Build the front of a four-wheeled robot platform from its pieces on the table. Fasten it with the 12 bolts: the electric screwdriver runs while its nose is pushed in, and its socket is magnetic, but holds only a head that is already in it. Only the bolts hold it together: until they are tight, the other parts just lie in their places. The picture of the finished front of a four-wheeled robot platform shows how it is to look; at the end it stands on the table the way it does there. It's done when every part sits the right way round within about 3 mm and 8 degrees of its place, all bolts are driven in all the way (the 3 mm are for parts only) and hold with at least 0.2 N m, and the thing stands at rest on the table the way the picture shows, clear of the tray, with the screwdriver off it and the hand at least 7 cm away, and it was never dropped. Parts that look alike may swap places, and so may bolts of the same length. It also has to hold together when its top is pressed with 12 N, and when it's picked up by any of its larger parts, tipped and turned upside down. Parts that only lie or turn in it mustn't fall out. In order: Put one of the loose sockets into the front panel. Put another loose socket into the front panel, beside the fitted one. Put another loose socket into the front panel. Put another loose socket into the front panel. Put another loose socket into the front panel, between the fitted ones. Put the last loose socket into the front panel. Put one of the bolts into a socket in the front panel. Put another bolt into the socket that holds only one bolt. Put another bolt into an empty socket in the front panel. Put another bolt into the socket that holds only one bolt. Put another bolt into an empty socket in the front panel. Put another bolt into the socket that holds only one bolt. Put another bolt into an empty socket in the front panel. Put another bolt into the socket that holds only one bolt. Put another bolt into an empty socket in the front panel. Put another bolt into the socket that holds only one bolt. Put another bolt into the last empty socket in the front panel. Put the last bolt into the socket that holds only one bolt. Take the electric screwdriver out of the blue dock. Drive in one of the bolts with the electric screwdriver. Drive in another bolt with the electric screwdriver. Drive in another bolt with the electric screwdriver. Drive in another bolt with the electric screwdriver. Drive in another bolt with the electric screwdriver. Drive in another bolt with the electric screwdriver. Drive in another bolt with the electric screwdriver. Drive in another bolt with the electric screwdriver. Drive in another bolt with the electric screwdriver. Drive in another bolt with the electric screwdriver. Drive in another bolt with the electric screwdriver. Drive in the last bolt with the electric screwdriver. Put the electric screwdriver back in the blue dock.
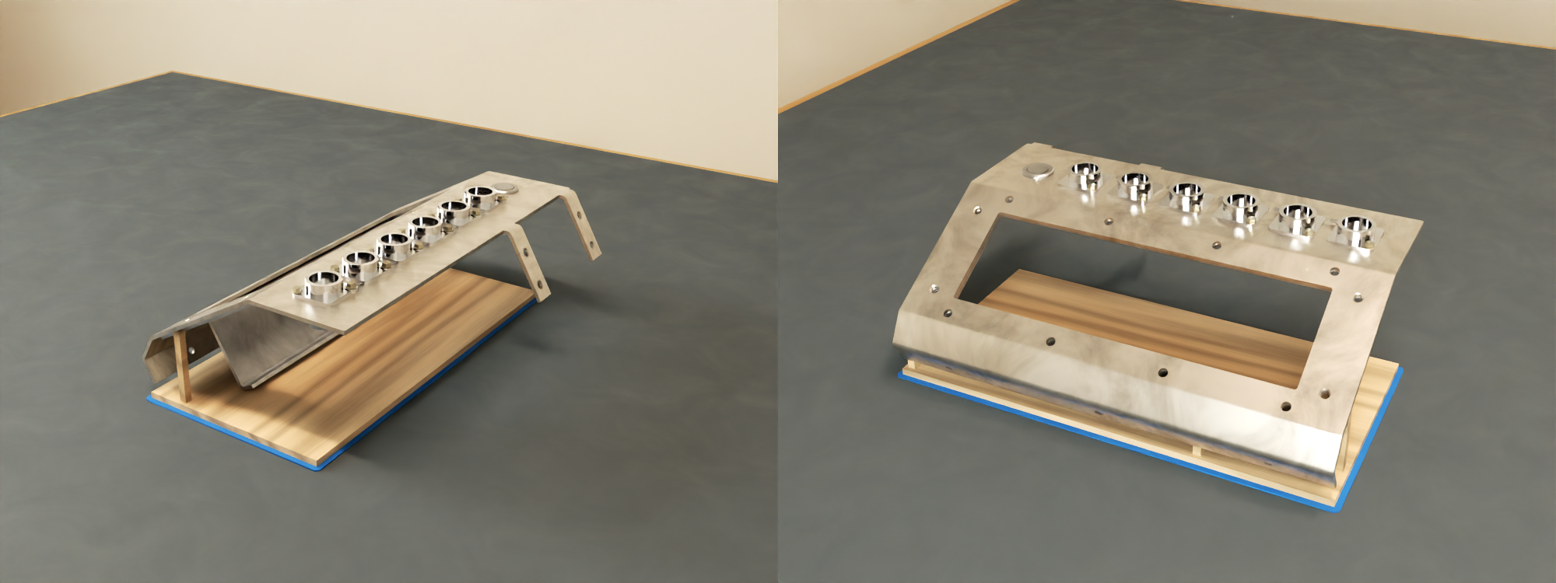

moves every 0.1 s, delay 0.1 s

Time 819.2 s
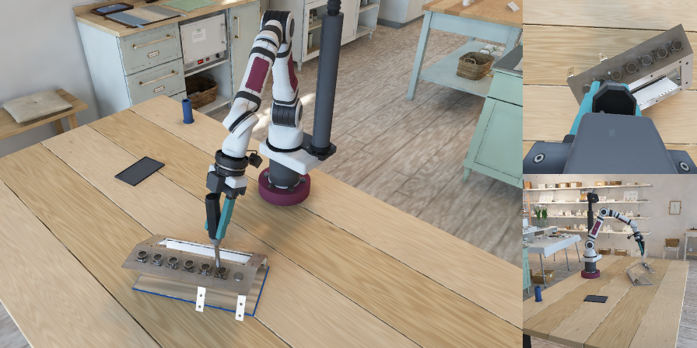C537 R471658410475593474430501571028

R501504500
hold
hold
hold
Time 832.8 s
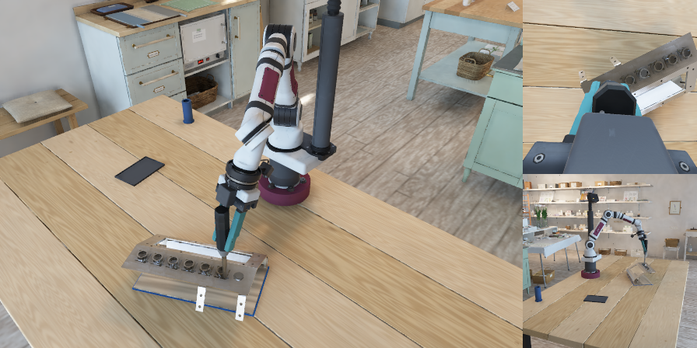C537 R475657401474594479429496570028

R498500504497501498500
R498501503498501499500
hold
R499502501500500500500
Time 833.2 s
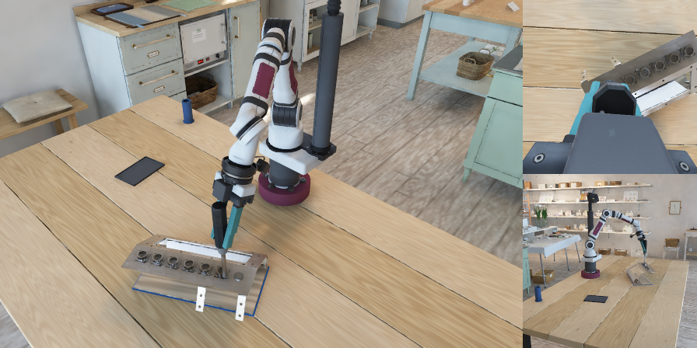C537 R475657402476594475430501571028

R499503500
R500504500
R500504500
R499504500
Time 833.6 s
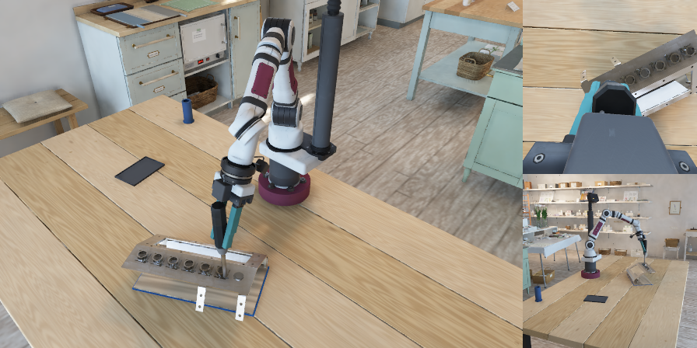C537 R475657402476594475430501571028

R499504500
R500504500
R501504500
hold
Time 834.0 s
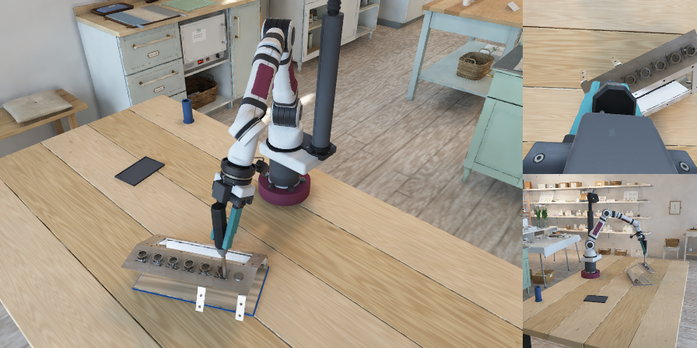C537 R475658402476594475430501571028

R500503500
R499503500
hold
hold
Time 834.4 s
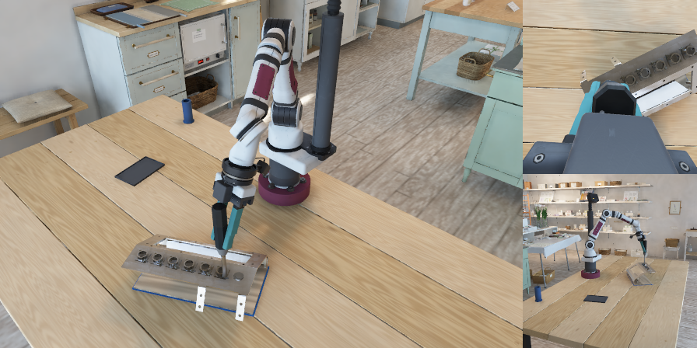C537 R475658402476594475429501571028

R500503499
hold
hold
hold
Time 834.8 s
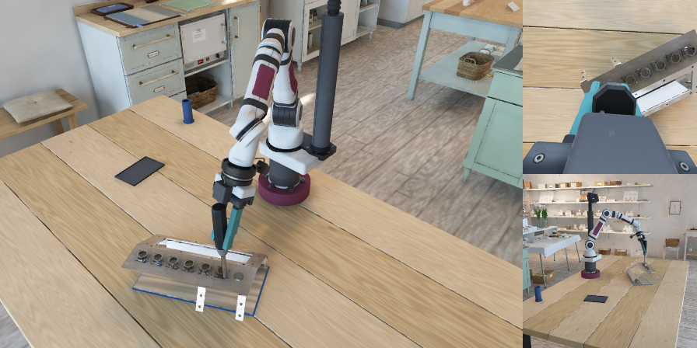C537 R475658402476594475430500571028

R499504500
hold
hold
R500503499
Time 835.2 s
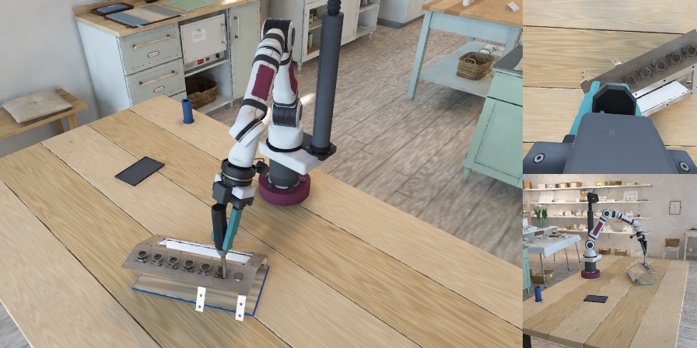C537 R475658402476594475429501571028

hold
hold
R499503500
hold
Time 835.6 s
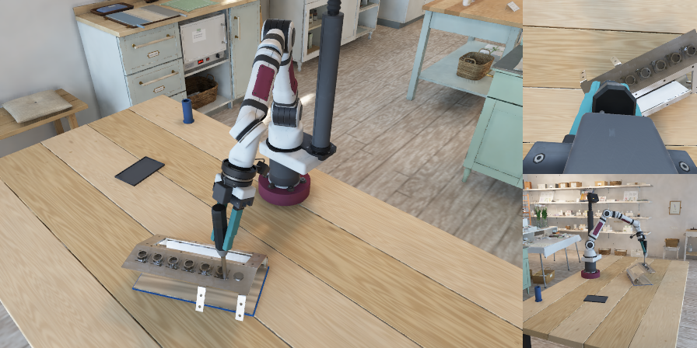C537 R475658402476594476430500571028

hold
R500503500
hold
hold
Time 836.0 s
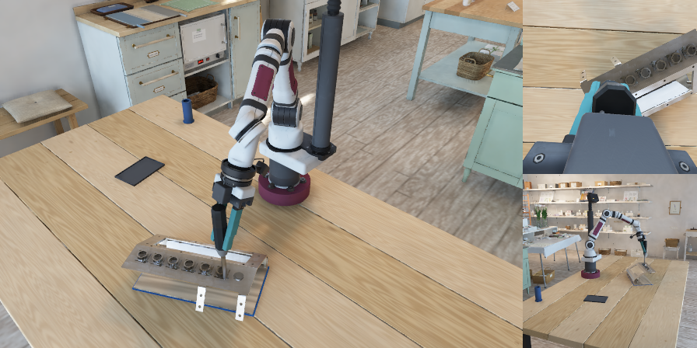C537 R475658402476594475430501571028

hold
R500503500
hold
hold
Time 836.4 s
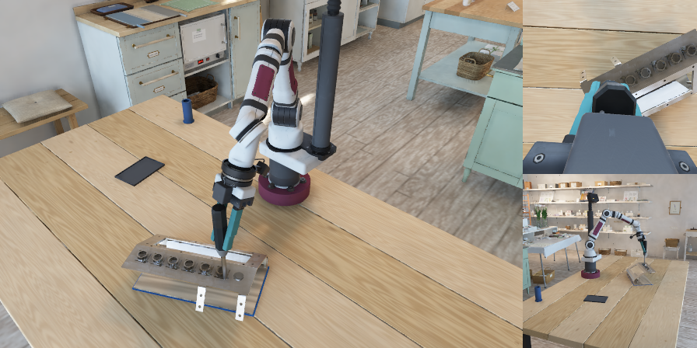C537 R475658402476594475430501571028

hold
hold
hold
hold
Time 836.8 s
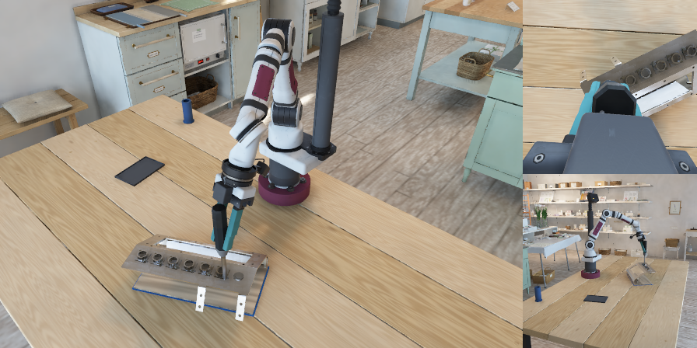C537 R475658402476594475429501571028

hold
hold
hold
hold
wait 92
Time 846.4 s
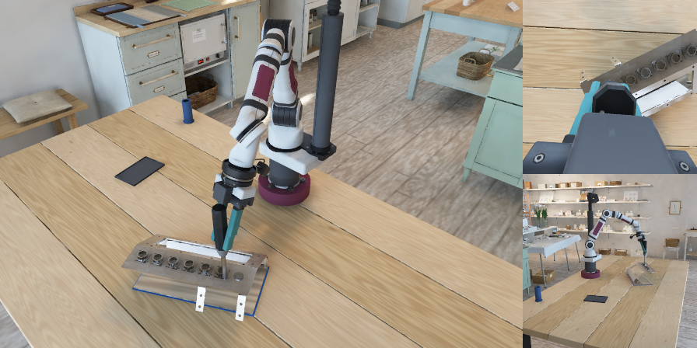C537 R475658402476594475430501571028

hold
hold
hold
hold
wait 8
